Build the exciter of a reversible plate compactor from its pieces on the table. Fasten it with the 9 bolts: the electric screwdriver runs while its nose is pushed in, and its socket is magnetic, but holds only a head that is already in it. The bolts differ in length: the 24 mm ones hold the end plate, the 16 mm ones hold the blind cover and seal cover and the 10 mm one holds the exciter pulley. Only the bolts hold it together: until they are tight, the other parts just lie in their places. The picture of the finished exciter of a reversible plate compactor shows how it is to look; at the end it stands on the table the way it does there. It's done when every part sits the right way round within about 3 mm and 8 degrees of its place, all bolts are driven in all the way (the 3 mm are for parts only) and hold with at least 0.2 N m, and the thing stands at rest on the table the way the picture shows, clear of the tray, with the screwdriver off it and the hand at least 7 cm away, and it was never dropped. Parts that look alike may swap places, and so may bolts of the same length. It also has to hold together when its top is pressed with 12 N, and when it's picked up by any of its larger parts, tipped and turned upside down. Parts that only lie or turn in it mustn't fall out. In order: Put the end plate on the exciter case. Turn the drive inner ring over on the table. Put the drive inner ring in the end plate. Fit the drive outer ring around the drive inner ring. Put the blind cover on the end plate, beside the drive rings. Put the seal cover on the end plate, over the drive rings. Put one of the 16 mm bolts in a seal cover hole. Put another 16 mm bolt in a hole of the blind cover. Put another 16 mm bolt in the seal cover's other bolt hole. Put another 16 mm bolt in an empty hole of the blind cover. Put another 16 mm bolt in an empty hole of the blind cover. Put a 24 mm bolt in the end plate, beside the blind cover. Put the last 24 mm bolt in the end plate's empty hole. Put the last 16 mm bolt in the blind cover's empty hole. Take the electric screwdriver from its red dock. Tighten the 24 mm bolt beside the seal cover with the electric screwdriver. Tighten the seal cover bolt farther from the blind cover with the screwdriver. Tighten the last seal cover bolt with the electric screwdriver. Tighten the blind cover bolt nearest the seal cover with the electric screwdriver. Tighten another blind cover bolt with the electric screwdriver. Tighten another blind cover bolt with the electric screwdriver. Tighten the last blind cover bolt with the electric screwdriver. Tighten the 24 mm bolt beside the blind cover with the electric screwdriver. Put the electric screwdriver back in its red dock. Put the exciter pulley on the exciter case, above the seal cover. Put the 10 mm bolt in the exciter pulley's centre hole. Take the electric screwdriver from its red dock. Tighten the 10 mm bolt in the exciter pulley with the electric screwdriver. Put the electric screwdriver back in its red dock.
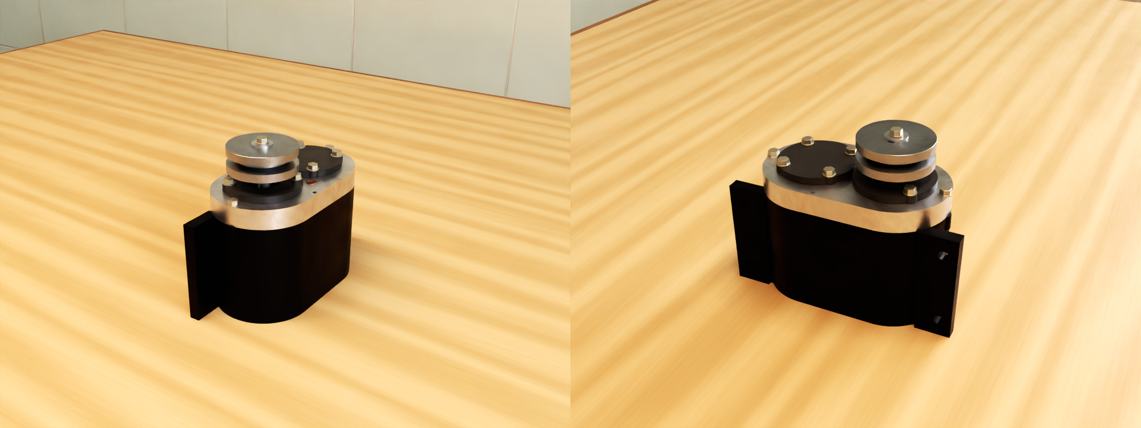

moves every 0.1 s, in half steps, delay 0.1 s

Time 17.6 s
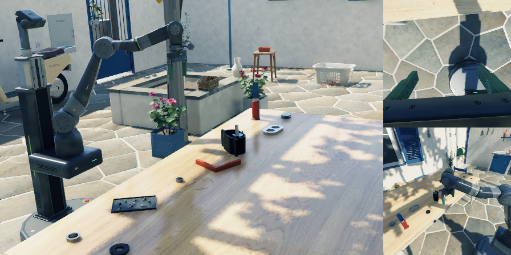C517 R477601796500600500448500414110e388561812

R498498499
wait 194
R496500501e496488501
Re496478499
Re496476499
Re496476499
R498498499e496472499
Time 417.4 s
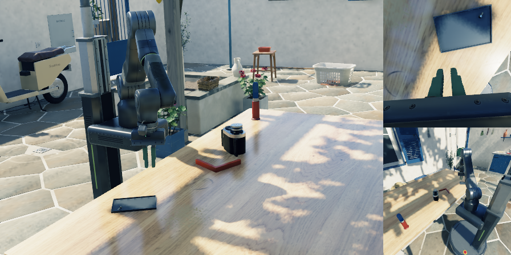C517 R453644612498600496400498507013e449527689

R439532436496556501500
R437532436496556499500
R437532438496554499500
R446532446496546499500
R459534457496536499500
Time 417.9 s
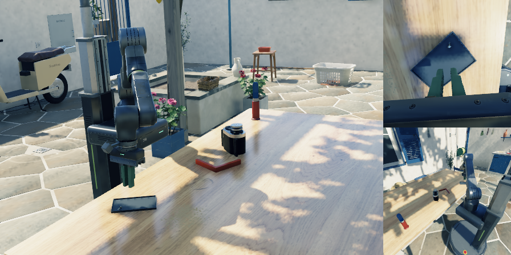C517 R435655593496600496419499559013e440544673

R475540478498522499500
R487546491
R496538499498502501500
R499524502
R499510504
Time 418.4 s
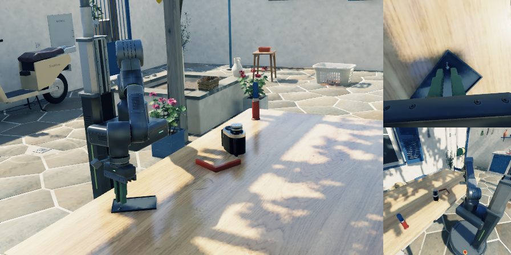C517 R431664590495600495426500567013e438552669

hold
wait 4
R501500502
R501508502
R501514502
R501514502
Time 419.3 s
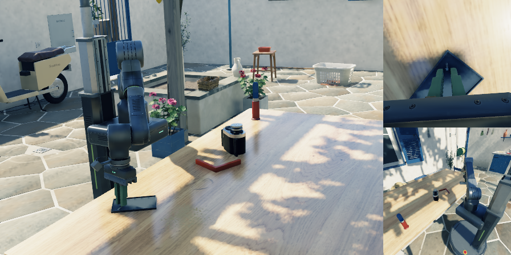C517 R431666590495600495426500567013e439553668

R499512502
hold
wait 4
R501498502500500500487
hold
hold
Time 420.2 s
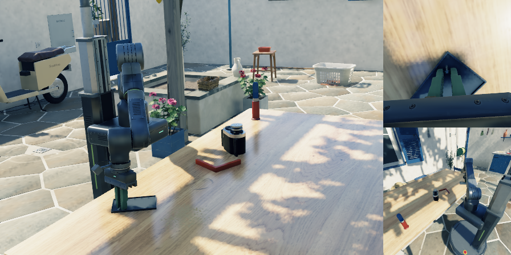C517 R431669590495600495426500567013e439555667

hold
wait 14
R499496502
R499484504
R499470504
R505454511501498498500
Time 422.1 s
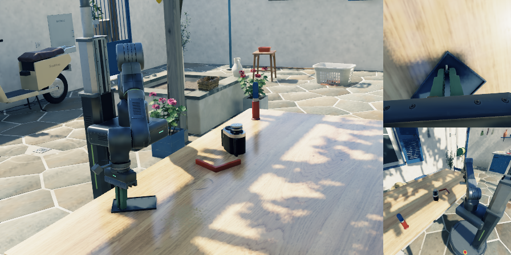C517 R431668590495600495426500567008e439554668

R515446519503498495500
R530448535506498490500
R546456554509496487500
R556462568510496483500
R562468576509496481500
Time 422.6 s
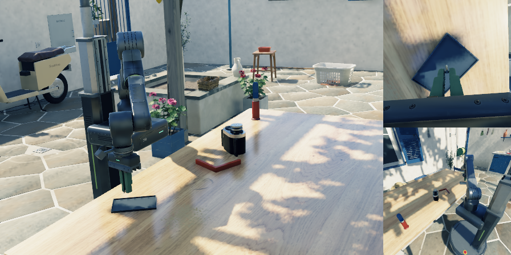C517 R439655599503600499424503565008e440540676

R565470578511496480500
R564470576511496480500
R562468574511496480500
R564468576511496478500
R565468578511496478500
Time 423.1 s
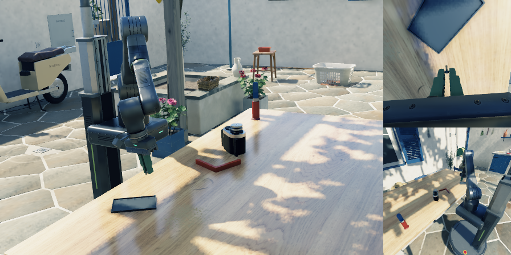C517 R455648617519598508423510563008e443530684

R563468578511494480500
R563468578514494482500
R561470579514496482500
R561472579514496484500
R561472579516494483500
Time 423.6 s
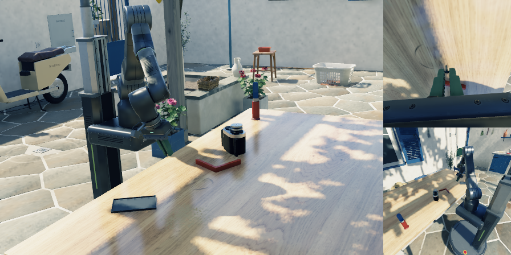C517 R472640637535592519423517562008e445521694

R563474578517494485500
R564476576517494487500
R565478578519492486500
R564478576520492488500
R563480578520494490500
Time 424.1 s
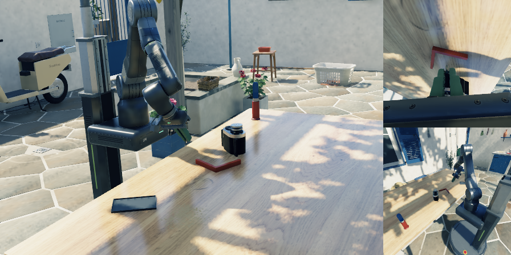C517 R490633658545582535422518560008e450517701

R562480581522492490500
R563480578522492490500
R564482576523492492500
R565486578525492491500
R562486576525490493500
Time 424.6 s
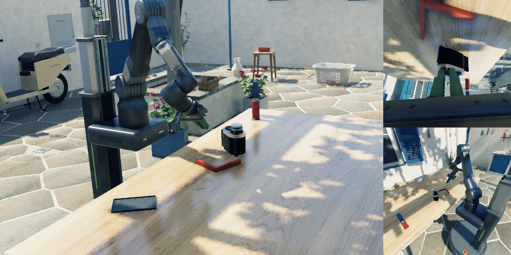C517 R507629678548570553419513557008e458517706

R562486576525490493500
R564484576525492493500
R566484575525492493500
R566486573527492493500
R565488571525492491500
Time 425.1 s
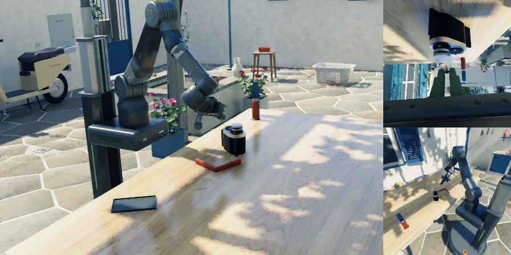C517 R527625701547550573414504552008e471521708

R562488566523492492500
R547500551517494493500
R530516533513496496500
R515532517
R504546507
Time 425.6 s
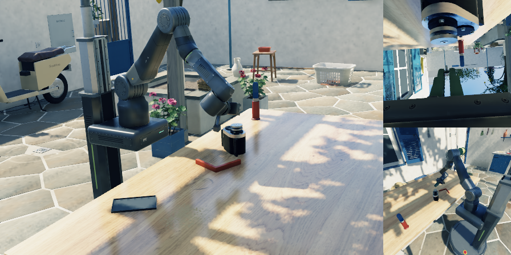C517 R539625714544535582412501547008e479527708

R499542502
R496528501
R496512501
R498504501
hold
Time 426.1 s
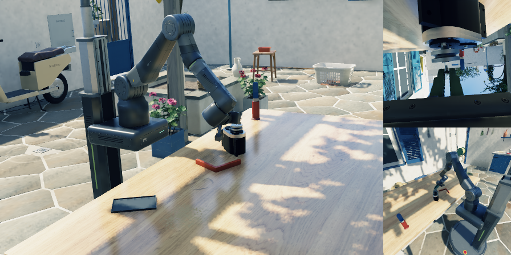C517 R540634714544534583412500547008e483533705

hold
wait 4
R497500503499500498500
R496504501
R498506501
R499504502
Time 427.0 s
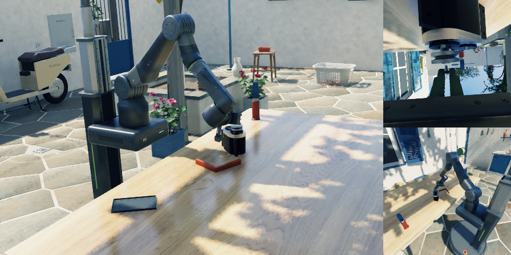C517 R540634714545534583412501547008e483533705

R499502502
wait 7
R501502502
hold
hold
hold
hold
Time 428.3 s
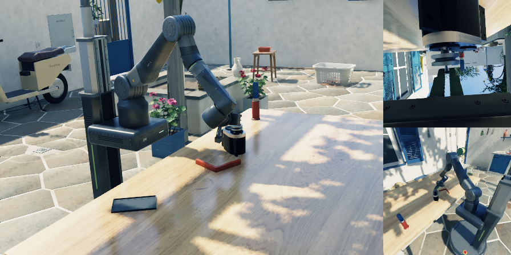C517 R540635714545534583412501547008e484534704

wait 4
R501502502
R501500502
hold
R501498502
hold
hold
hold
